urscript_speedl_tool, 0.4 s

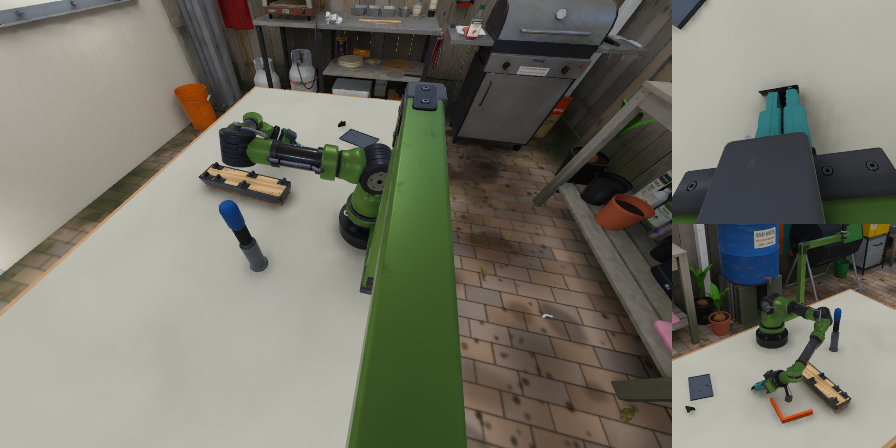R -109 518 751, 76 64 11, 14 1 -99, 7. Camera 540, 0 78 62, 100 0 0

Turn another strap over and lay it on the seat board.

speedl(in_tool([0.029, 0.009, -0.030, -0.03, -0.05, -0.05]), a=5)
rq_move(255)
